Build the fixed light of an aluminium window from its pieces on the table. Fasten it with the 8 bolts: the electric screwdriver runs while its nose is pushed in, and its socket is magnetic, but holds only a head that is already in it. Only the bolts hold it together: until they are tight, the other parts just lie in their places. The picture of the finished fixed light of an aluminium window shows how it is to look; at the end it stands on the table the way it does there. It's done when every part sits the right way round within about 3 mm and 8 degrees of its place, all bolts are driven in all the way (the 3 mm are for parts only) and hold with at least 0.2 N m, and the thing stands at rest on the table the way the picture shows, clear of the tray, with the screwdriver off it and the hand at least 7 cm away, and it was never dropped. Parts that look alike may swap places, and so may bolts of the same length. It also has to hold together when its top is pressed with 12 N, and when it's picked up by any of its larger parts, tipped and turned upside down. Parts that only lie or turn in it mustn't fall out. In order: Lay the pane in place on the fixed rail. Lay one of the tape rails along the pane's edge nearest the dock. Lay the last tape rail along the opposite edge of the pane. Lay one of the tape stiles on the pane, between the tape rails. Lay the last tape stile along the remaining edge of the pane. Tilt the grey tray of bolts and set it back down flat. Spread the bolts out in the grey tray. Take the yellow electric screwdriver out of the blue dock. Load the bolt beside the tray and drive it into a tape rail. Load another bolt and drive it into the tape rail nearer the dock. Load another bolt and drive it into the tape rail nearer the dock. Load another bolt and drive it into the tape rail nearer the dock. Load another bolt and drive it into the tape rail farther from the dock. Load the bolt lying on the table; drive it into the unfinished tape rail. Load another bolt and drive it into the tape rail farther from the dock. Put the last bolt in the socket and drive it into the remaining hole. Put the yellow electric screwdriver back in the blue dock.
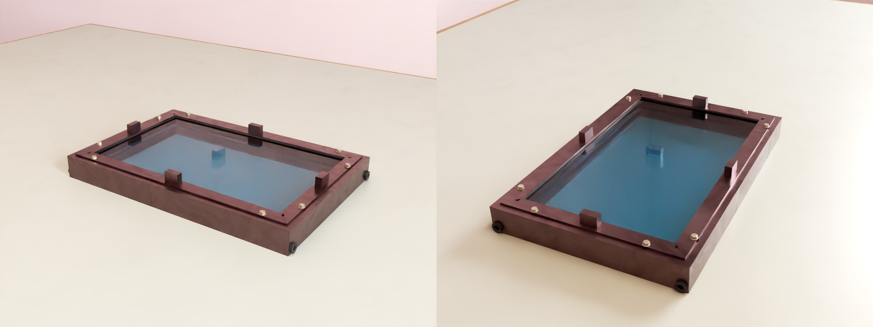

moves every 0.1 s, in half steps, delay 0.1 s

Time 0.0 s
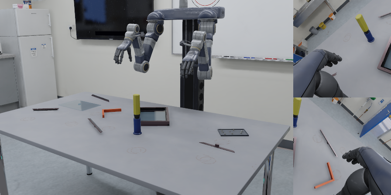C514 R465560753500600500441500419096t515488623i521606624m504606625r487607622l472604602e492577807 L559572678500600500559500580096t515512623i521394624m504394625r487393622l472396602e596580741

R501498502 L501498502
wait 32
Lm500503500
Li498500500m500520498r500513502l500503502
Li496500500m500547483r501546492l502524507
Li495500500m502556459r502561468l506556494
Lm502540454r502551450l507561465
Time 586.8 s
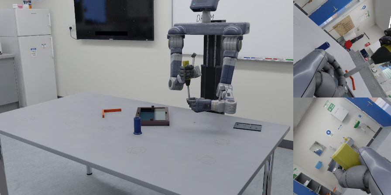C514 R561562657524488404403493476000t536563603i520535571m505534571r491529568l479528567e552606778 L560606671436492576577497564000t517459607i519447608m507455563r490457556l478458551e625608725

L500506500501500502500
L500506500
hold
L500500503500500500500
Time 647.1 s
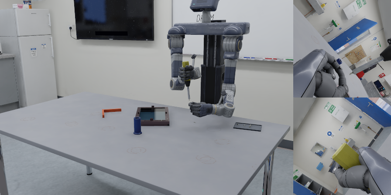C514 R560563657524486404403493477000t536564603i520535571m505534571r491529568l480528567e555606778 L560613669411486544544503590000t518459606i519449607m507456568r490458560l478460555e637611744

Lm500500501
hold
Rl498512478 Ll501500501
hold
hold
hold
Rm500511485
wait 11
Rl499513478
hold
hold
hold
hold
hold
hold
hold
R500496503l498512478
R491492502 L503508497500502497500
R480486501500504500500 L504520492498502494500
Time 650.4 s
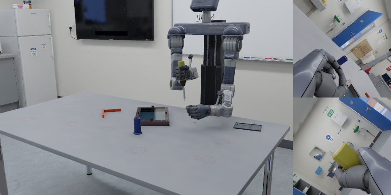C514 R551563656519484403402491483000t536564603i520535571m506534571r491529568l479528566e553606778 L553618666413502549549502587000t518459606i519449607m507456569r490459562l479460556e633611738

R405522496495516504500 L398518484479516447500
R407522498495516504500 L398516484477516448500
R406524506495516504500 L401514484480514451500
R406528516496516501500 L407514486480512454500
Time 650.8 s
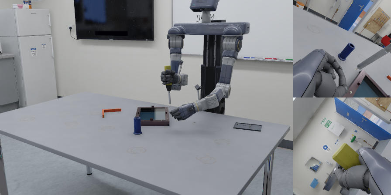C514 R530568654508480402401488494000t536564603i520535571m506534571r491529568l479528566e550606778 L531624662428540556559493580000t518459606i519449607m507456569r490459562l479460556e621606723

R411532528496516501500 L427510491485510463500
R416536540497516503500 L449506496489506475500
R421538549497514503500 L475502498493502485500
R425536553497512503500 L494498502496500495500
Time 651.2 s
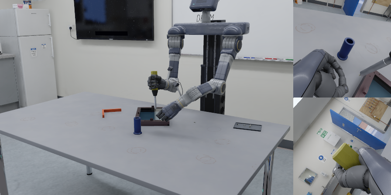C514 R509576659497476403401486507000t536564603i520535571m506534571r491529568l479528566e546607781 L516628660447564556562485577000t518459606i519449607m507456569r490459562l479460556e609597712

R433534551497512503500
R441532547496512501500
R462532535496508501500l499513478 L501498502
R482530523494504502500
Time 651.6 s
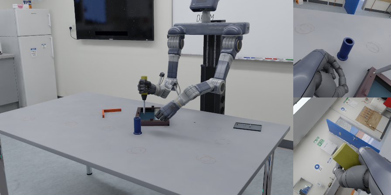C514 R493584670489472405402485516000t536564603i520535571m506534571r491529568l479528566e544608788 L515628660448566555562485577000t518459606i519449607m507456569r490459562l479460556e609596711

R498526513494502502500
R501520510494500500500
R502510506497500500500
R503502503i502509482
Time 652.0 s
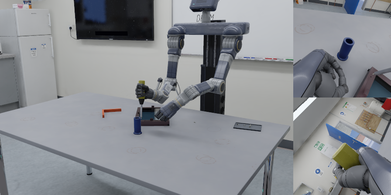C514 R491590674487467406403485518000t536564603i520535571m506534571r491529568l480528567e544608789 L515628660448566555562485577000t518459606i519449607m507456569r490459562l479460556e609596711

hold
hold
Rr499514484
hold
hold
hold
hold
Ri501509482l498512479 L501498502
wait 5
R503500503
R504506502r498513483
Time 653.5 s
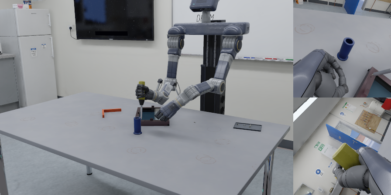C514 R491591674487467407403485519000t536564603i520535571m506534571r492529568l479528567e544608789 L515628660448566555562485577000t518459606i519449607m507456569r490459562l479460556e609596711

R504506502
R503502500
R501498502
hold
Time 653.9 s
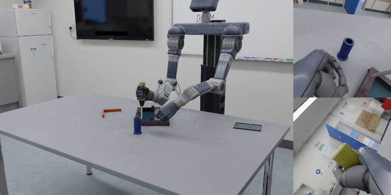C514 R491592674487467407403485519000t536564603i520535571m506534571r491529568l479528567e544608789 L515628660448566555562485577000t518459606i519449607m507456569r490459562l479460556e609596711

hold
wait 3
R501498502
R501500502
hold
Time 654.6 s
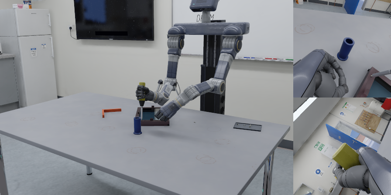C514 R491592674487467407403485519000t536564603i520535571m506534571r491529568l479528567e544608789 L515628660448566555562485577000t518459606i519449607m507456569r490459562l479460556e609596711

R501500502
hold
R501500502
hold
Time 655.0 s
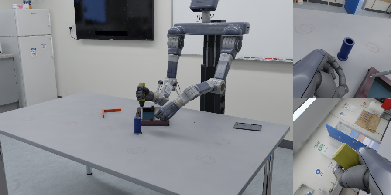C514 R491593674487467407403485519000t536564603i520535571m506534571r491529568l479528566e544608789 L515628660448566555562485577000t518459606i519449607m507456569r490459562l479460556e609596711

R498500501
hold
Rm499511484
R501500502l499512478
R504500502
R507500502
R505500503
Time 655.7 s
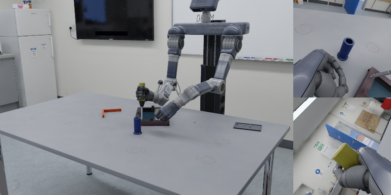C514 R491593674487467406403486519000t536564603i520535571m505534571r491529568l480528566e544608789 L515628660448566555562485577000t518459606i519449607m507456569r490459562l479460556e609596711

hold
R501496504
R500496506
hold
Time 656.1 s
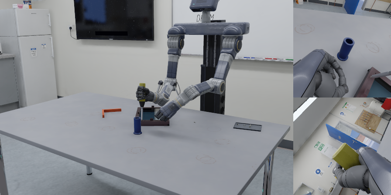C514 R492594675487467407403485519000t536564603i520535571m505534571r491529568l480528566e544608789 L515628659448566555562485577000t518459606i519449607m507456569r490459562l479460556e609596711

R501498504502500499500i501510482m500511484l498512479
R501498502
hold
hold
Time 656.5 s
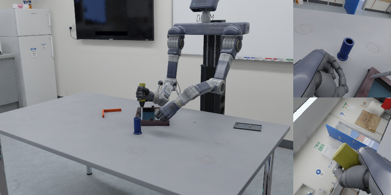C514 R492594675487466407403485519000t536564603i520535571m505534571r491529568l479528566e544608789 L515628660448566555562485577000t518459606i519449607m507456569r490459562l479460556e609596711

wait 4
Rm500511485
R502498499504500499500
R500500484512500498500
R499500474516500497500
R499500474516500497500r498514484
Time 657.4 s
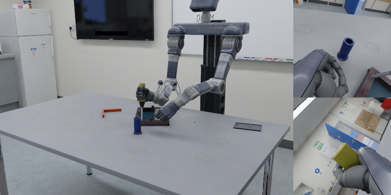C514 R491594673487470406403485518000t536564603i520535571m506534571r491529568l479528566e544608788 L515628660448566555562485577000t518459606i519449607m507456569r490459562l479460556e609596711

R500500479514500498500
R501500489
R502500499
Rl499513479
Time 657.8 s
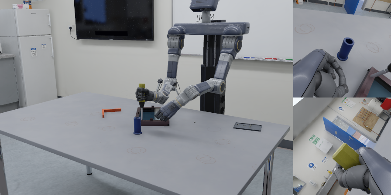C514 R491595668487479403403484517000t536564603i520535571m506534571r491529568l479528566e544608786 L515628660448566555562485577000t518459606i519449607m507456569r490459562l479460556e609596711

R501498504
R501500504
R501500504
R501500504
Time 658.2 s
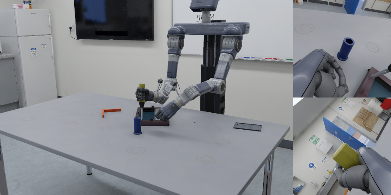C514 R491595669487478403403485517000t536564603i520535571m506534571r491529568l480528566e544608786 L515628660448566555562485577000t518459606i519449607m507456569r490459562l479460556e609596711

R501500504502500499500
hold
R500500500504500499500
R499502490509500498500
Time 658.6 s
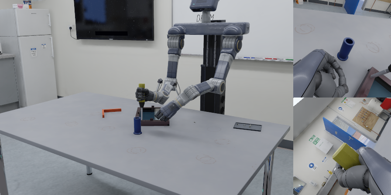C514 R491595669487479403403485516000t536564603i520535571m506534571r491529568l480528567e544608787 L515628659448566555562485577000t518459606i519449607m507456569r490459562l479460556e609596711

R497504481513500497500
R499506477516500497500l498512479
R499506477514500498500
R499506477514500498500e492492481
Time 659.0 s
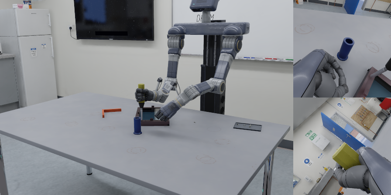C514 R490596665487487402402484515000t536564603i520535571m506534571r491529568l479528566e544607784 L515628660448566555562485577000t518459606i519449607m507456569r490459562l479460556e609596711

R499506480512500498500
R499506490506500498500
R500504497
R502504499
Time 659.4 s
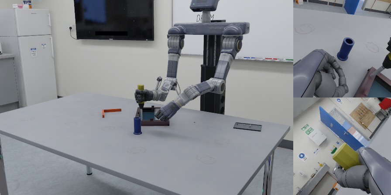C514 R490598661487495401402485514000t536564603i520535571m506534571r491529568l479528566e543606782 L515628660448566555562485577000t518459606i519449607m507456569r490459562l479460556e609596711

hold
R501504502
R501504502
R501504502r499514483
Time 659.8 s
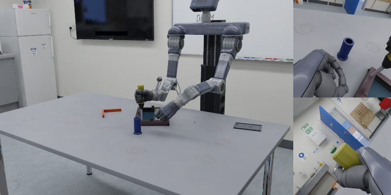C514 R490598661487496401402484514000t536564603i520535571m506534571r491529568l479528566e543606781 L515628660448566555562485577000t518459606i519449607m507456569r490459562l479460556e609596711

R501504502
R501504502
R501504502
hold
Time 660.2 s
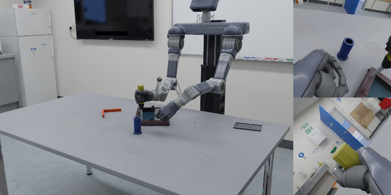C514 R490598661487496401402484513000t536564603i520535571m506534571r492529568l480528566e543606781 L515628660448566555562485577000t518459606i519449607m507456569r490459562l479460556e609596711

R501504502
Rm499511485
R503506500
hold
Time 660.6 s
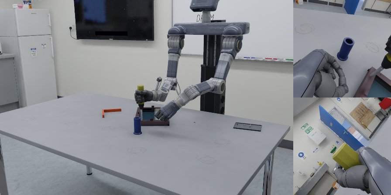C514 R490599661487497401402485514000t536564603i520535571m505534571r492529568l480528566e543606781 L515628660448566555562485577000t518459606i519449607m507456569r490459562l479460556e609596711

R501506502
Rr498513483
hold
hold
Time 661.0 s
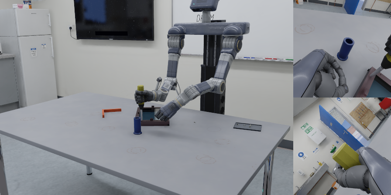C514 R490599661487497401402484513000t536564603i520535571m505534571r491529568l479528566e543606781 L515628660448566555562485577000t518459606i519449607m507456569r490459562l479460556e608596711

R503506503
hold
hold
hold
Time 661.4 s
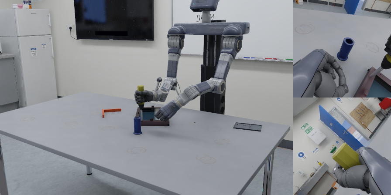C514 R490599661487497401402484513000t536564603i520535571m505534571r491529568l479528566e543606781 L515628660448566555562485577000t518459606i519449607m507456569r490459562l479460556e608596711

Rm500511485
hold
hold
hold
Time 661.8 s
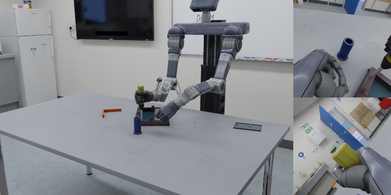C514 R490599661487497401402484513000t536564603i520535571m506534571r491529568l479528566e543606781 L515628660448566555562485577000t518459606i519449607m507456569r490459562l479460556e608596711

hold
hold
R501504502r498514484
hold
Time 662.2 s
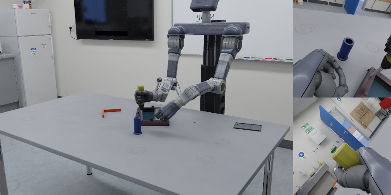C514 R490599661487497401402484513000t536564603i520535571m506534571r491529568l479528566e543606781 L515628660448566555562485577000t518459606i519449607m507456569r490459562l479460556e609596711

Rl499512479
hold
hold
hold
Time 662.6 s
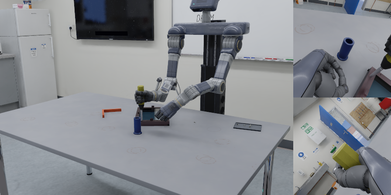C514 R490599661487497401402484513000t536564603i520535571m506534571r491529568l480528566e543606781 L515628660448566555562485577000t518459606i519449607m507456569r490459562l479460556e609596711

hold
hold
Rl498512479
hold
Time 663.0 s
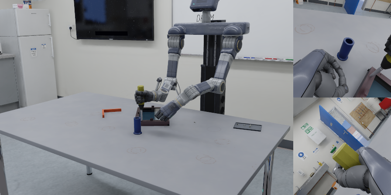C514 R490599661487497401402484513000t536564603i520535571m506534571r491529568l480528566e543606781 L515628660448566555562485577000t518459606i519449607m507456569r490459562l479460556e609596711

hold
hold
hold
hold
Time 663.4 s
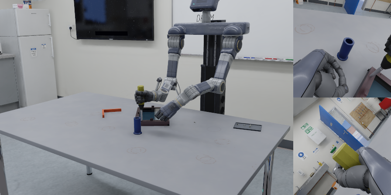C514 R490599661487497401402484513000t536564603i520535571m506534571r491529568l479528566e543606781 L515628660448566555562485577000t518459606i519449607m507456569r490459562l479460556e609596711

hold
hold
hold
hold
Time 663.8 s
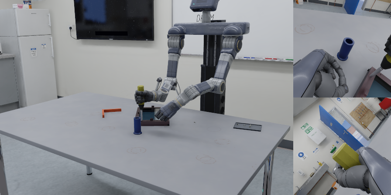C514 R490599661487497401402484513000t536564603i520535571m506534571r491529568l479528566e543606781 L515628660448566555562485577000t518459606i519449607m507456569r490459562l479460556e609596711

hold
Ri502509482
hold
hold
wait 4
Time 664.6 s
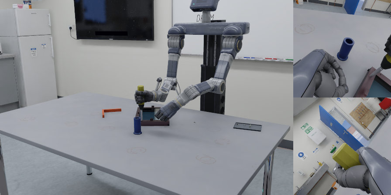C514 R490599661487497401402484513000t536564603i520535571m506534571r491529568l480528566e543606781 L515628660448566555562485577000t518459606i519449607m507456569r490459562l479460556e609596711

Ri501509482
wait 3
Rm499511485
hold
R501500504 L510500502499500498500
R502492509 L527498504498498494500
R505486509 L551496504495494491500
R508480506496500501500 L573492506491492486500
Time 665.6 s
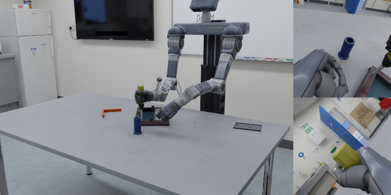C514 R490598661487496401402485513000t536564603i520535571m505534571r491529568l479528566e543606781 L517628660449567554561485577000t518459606i519449607m507456569r490459562l479460556e610597712

R525470502497496500500 L590492508490490485500
R548454498497490500500 L599492508489490483500
R570448496500486500500m500511485 L605492506490490482500
R580444495502484499500 L602494506490488482500
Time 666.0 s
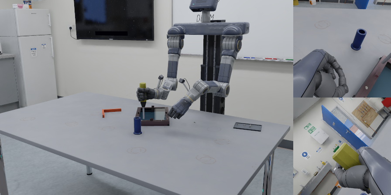C514 R495593661491494401402484510000t536564603i520535571m505534571r491529568l479528566e545607783 L535627660453576545554485583000t518459606i519449607m507456569r490459562l479460556e620605720

R583440493502482499500 L602496506489488481500
R582440491500482500500l499512479 L600494507489490481500
R583444490500482500500 L600492507490490482500
R586446490500482500500 L601494509490490482500
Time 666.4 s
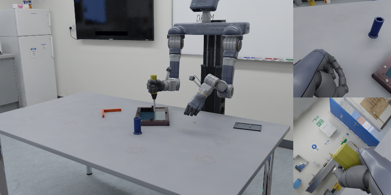C514 R513581659504494400401485497000t536564603i520535571m505534571r491529568l479528566e549608785 L558626661460585534544485589000t518459606i519449607m507456569r490459562l479460556e628609728

R590450492499482498500 L603494510489490481500
R593456492497484497500 L601494511489490481500
R594462494498488494500 L598494511489490481500
R595466495496490493500 L599494508489490481500
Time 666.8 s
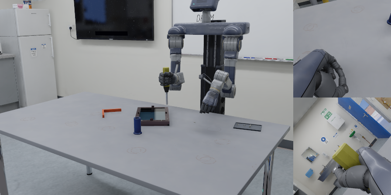C514 R533571657517492402402486485000t536564603i520535571m505534571r491529568l480528566e552607783 L580625662470592523534488593000t518459606i519449607m507456569r490459562l479460556e635611737

R592470498495492494500 L597494507490488482500
R584474500495494494500 L596496508490488482500
R569480502498494494500 L597498507489490481500
R548484504499496496500l498512479 L599496506489490481500
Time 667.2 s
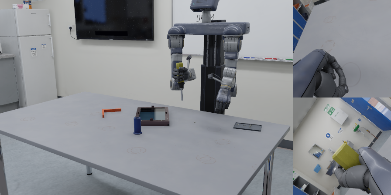C514 R554565656522487403403491479000t536564603i520535571m505534571r491529568l480528566e555606780 L602624663481597513524491597000t518459606i519449607m507456569r490459562l479460556e640611746

R527490504 L599496506490488482500t499499499i500501500m499500501
R510496502 L599496508489488483500t499502500i499496501m499500502r500500502l500500502
L591514512493490498500t499505500i499493501m500500505r500501503
L579542517498492520500t500505500i499492500m500500505r500501503
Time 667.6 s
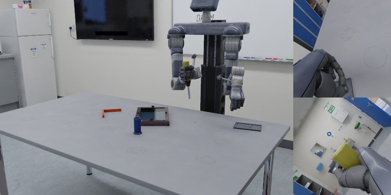C514 R561563656523486404403493478000t536564603i520535571m505534571r491529568l479528566e556606778 L624624664493600504515497599000t518460606i519449607m506457569r490459562l479460556e642610754

L560564518503494534500t500504500m500500502r500500502l500500502
L534572518504496539500m500500501r500500502
Rr498514484 L515562511503498529500
L504544505500498513500l500501501
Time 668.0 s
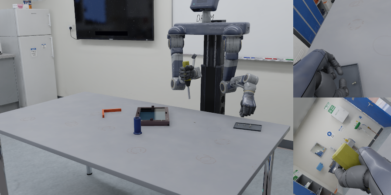C514 R561563656523486404403493477000t536564603i520535571m505534571r491529568l479528566e556606778 L636636667472596505511498599001t517465606i518441607m506457574r490460565l479460559e641609763

L500526503
Ri501510482 L498510504500500500500
hold
hold
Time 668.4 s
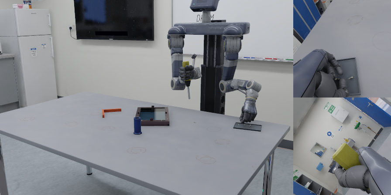C514 R560563656523486404403493477000t536564603i520535571m505534571r491529568l479528566e556606778 L637643668466594505510498599002t517465606i518441608m507457574r490460566l479461560e641608765

hold
Rl499512479
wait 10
Rl498512479
hold
hold
hold
hold
hold
hold
hold
L496502501500502500500
L485512504500508500500
L480520504500510500500
